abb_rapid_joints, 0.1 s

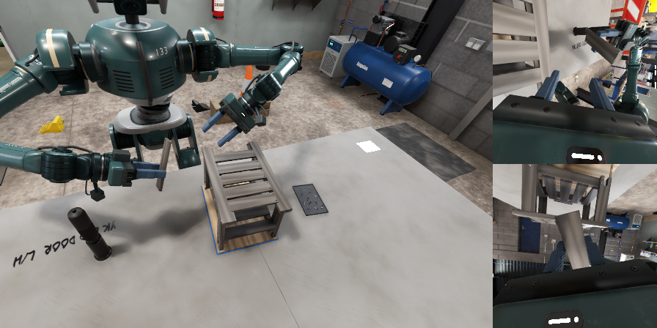R joints 69 52 -78 109 -50 40 -80, 428 -29 262, -1 92 -38, -94 -14 -32, 37. L joints 104 71 -101 120 -46 55 22, 381 143 309, 1 -77 -64, -25 -62 74, 58. Torso joints 399. Base. Camera 913 -41 735, -63 36 -69, 41 91 10
T_ROB_R: MoveAbsJ [69.4,51.5,-77.7,109.0,-50.0,40.4,-80.4], vmax, fine, tool0;
T_ROB_R: g_MoveTo 37.4;
T_ROB_L: MoveAbsJ [104.2,71.0,-100.6,120.0,-46.1,54.7,21.9], vmax, fine, tool0;
T_ROB_L: g_MoveTo 57.6;
Set_torso [398.8];
Set_base [0.0,0.0,0.0];

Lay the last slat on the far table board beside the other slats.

T_ROB_R: MoveAbsJ [60.0,54.9,-68.9,114.2,-34.0,36.4,-81.3], vmax, fine, tool0;
T_ROB_R: g_MoveTo 31.4;
T_ROB_L: MoveAbsJ [97.6,72.3,-96.5,120.2,-37.0,48.3,-6.8], vmax, fine, tool0;
Set_base [-0.1,0.2,0.0];
